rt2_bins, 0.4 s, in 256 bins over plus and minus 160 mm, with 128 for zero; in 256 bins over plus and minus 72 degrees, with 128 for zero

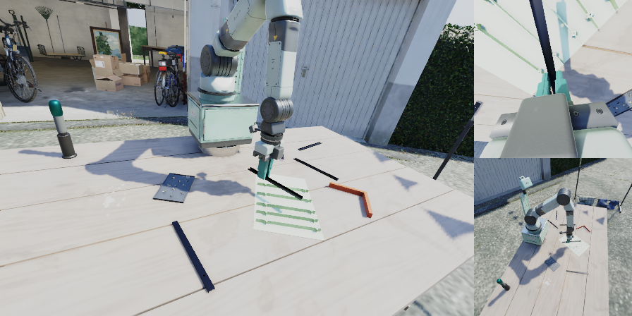R 363 14 73, 0 0 -100, 34 -94 0, 14. Camera 861 -373 451, -77 43 -47, 43 90 11

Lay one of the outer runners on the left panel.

0 122 165 117 128 128 177 227
